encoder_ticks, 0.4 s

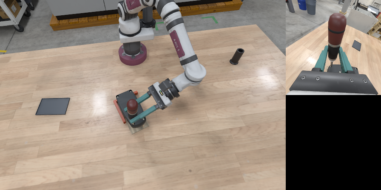R joints -20 50 78 -95 95 -94, 513 -46 208, 22 -88 -42, -93 -33 19, 34. Camera 769 -24 697, -56 5 -83, 14 99 -3
1820,2619,2932,964,3130,981,34

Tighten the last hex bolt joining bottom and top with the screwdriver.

1786,2545,3015,966,3125,1064,0
